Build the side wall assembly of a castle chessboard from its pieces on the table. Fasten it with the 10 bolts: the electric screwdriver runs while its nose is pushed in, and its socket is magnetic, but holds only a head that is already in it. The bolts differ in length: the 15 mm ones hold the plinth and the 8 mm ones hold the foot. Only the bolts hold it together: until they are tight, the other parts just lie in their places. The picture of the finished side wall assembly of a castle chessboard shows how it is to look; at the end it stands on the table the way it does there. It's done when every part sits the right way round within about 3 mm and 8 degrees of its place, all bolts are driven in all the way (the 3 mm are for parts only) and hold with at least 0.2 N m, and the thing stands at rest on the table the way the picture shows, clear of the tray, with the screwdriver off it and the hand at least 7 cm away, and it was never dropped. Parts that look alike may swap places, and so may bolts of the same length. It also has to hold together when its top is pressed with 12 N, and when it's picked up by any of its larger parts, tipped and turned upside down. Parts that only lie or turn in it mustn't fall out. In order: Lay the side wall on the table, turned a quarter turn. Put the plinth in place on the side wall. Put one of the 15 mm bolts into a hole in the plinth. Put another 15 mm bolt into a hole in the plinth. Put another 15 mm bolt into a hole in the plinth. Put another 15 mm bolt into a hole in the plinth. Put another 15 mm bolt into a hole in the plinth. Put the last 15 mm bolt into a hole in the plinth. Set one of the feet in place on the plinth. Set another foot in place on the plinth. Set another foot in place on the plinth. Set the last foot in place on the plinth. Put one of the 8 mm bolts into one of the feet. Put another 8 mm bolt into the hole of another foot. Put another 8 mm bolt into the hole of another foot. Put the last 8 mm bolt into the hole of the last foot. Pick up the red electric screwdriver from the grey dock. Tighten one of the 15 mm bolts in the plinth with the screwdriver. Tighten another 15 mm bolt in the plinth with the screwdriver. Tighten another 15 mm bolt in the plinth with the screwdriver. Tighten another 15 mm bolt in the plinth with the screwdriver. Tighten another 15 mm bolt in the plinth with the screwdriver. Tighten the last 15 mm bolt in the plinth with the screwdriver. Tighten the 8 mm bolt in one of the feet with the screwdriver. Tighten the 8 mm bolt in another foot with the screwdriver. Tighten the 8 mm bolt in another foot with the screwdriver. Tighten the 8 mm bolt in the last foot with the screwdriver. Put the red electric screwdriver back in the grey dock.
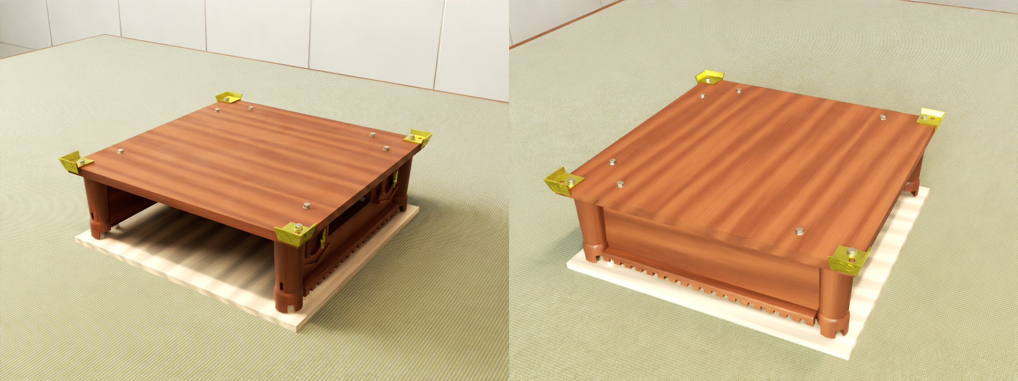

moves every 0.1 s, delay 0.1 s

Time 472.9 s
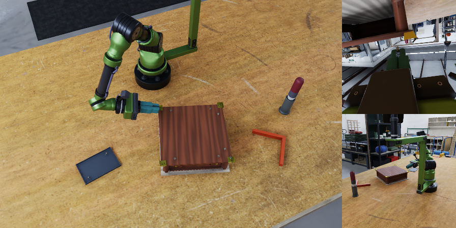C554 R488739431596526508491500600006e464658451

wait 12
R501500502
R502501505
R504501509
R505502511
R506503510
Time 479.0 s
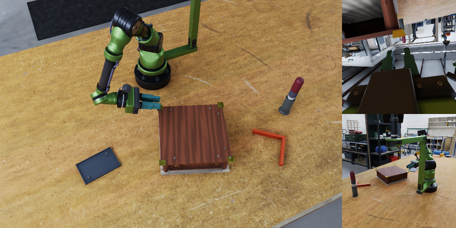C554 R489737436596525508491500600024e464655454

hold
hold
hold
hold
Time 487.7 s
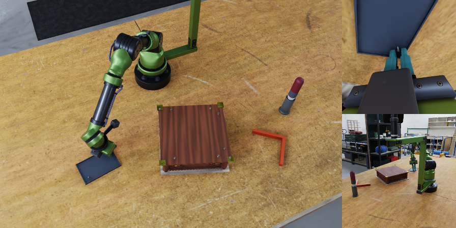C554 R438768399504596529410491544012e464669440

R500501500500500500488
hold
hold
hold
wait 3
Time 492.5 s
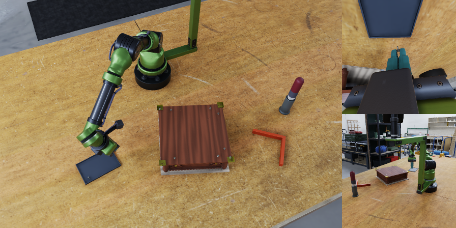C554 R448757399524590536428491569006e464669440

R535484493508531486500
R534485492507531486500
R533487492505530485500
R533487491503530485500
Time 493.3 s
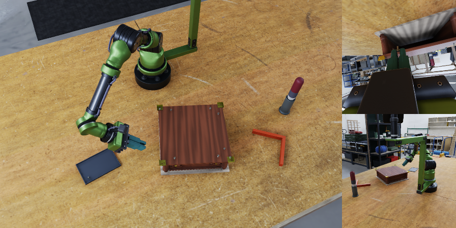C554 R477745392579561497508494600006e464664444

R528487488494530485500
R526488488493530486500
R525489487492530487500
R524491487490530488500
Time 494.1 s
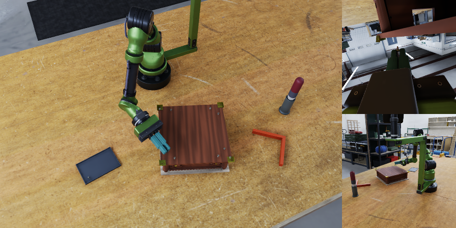C554 R497738383562523425578497563006e475653454

R502502498498506499500
hold
hold
hold
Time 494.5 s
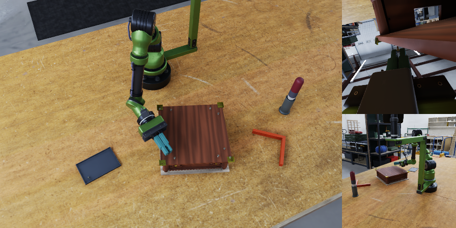C554 R498739382556520420582498557006e477654453

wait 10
R499500498
R497501496
R494502492
R492503490
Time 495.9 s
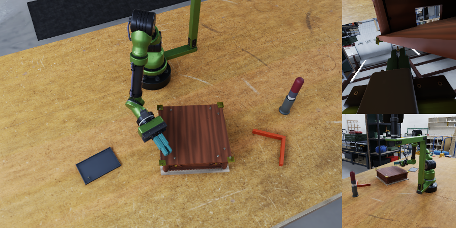C554 R498739381556520420582498557006e477654453

R492504490
R494504491
R497504494
R499504496
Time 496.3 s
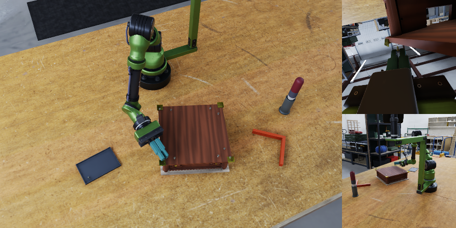C554 R495740377556520420582498557006e475657450

R500503498
R500503499
R501503500
R501503500
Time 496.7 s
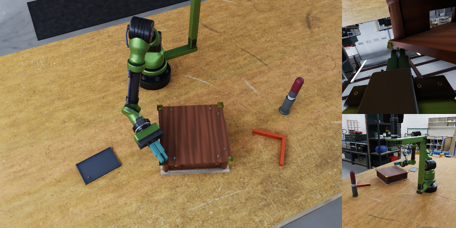C554 R495742376556520420582498557006e475658448

R500503500
R500503500
R500502500
R500502500
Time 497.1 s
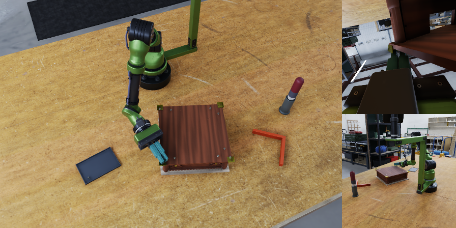C554 R495743376556520420582498557006e475659447

hold
hold
hold
hold
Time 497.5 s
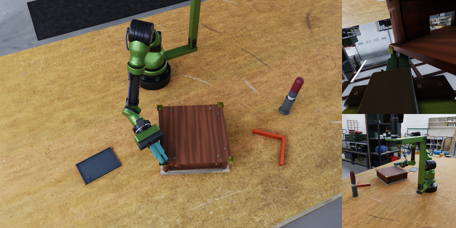C554 R495744376556520420582498557006e475659447

R500500500500500499514
R500500500500500499504
hold
hold
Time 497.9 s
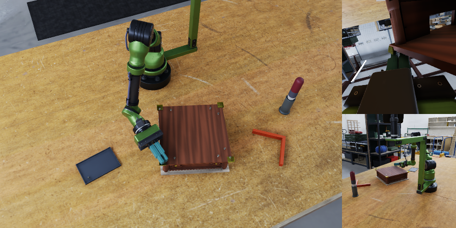C554 R495744376556520420582497557006e475660447

hold
hold
hold
R500499500
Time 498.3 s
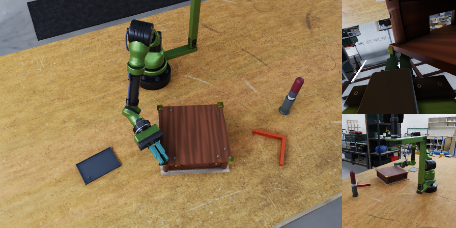C554 R495744376556520420582497557010e475660447

R500497500500500501514
R499494501
R499490501
R498488502
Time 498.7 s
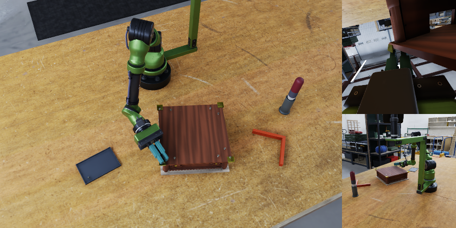C554 R495742376556520420582498557010e475658448

R498488504
R497490504
R498494502
R499497501
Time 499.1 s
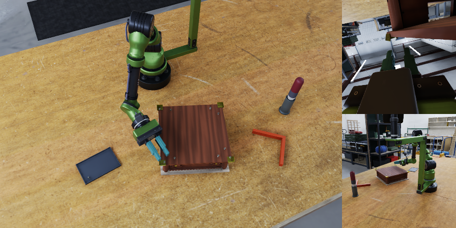C554 R494737377556520420582498557024e475655452

hold
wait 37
R500500500500500500504
R500498500
R501494500499499501500
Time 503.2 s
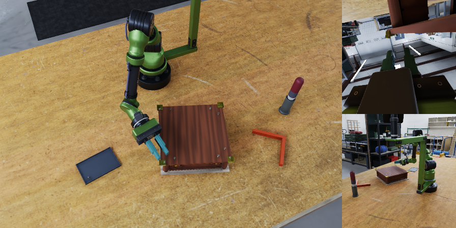C554 R493737378556520420582498557024e475654453

R503487499498496504500
R505481498496492508497
R507480498493487513500
R509483500491482518500
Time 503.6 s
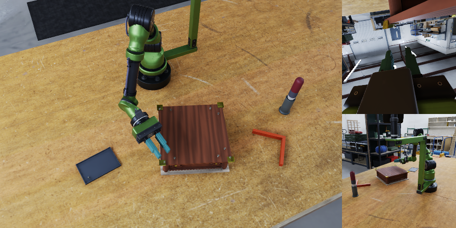C554 R495731377560521423578505562028e476652457

R508488501489479521500
R506494502487478522500
R503499502487478522500
R500503503487478522500
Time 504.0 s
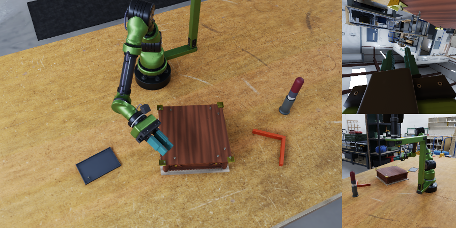C554 R498726378573529438551537578025e475650459

R496507504487477522500
R493509504487477522500
R490511504487477521500
R487512504487477521500
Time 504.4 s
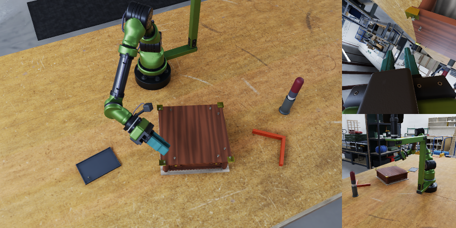C554 R496729379579544457507563578025e473651457

R483514503487476521500
R479516503487476520500
R476517503488476520500
R474517502488475520500
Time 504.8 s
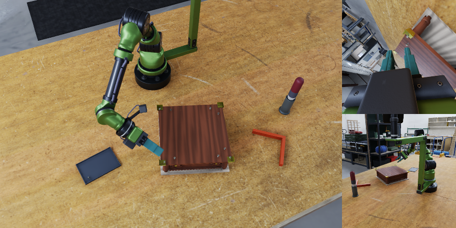C554 R489735380575561475461572558025e471654453

R470516501489475520500
R468515500489475520500
R465515499490474520500
R462515498491474520500
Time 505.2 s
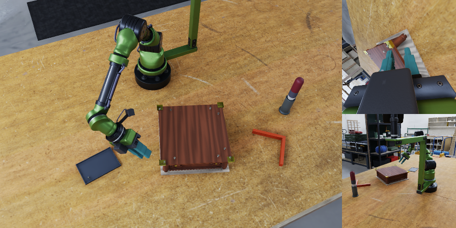C554 R476742381561579488425562523025e468658450

R459514497492474520500
R456514496493474520500
R454513494494473520500
R453511493495473520500
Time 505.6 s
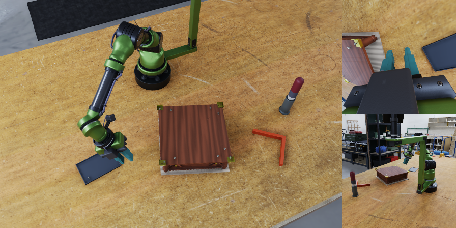C554 R459748379538592497409537482025e466662445

R452510492496473520500
R450511491497473520500
R452514491498475520500e499516488
R456517491499477518500
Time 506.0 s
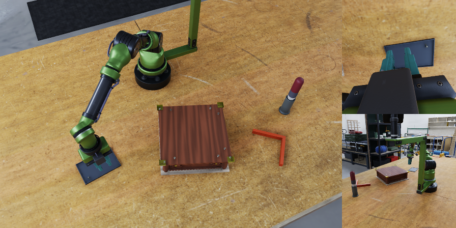C554 R438753376509600501418508444025e463668441

R467518492500482514500
R478518495500489510500
R489514497500495505500
R496508500500498502500
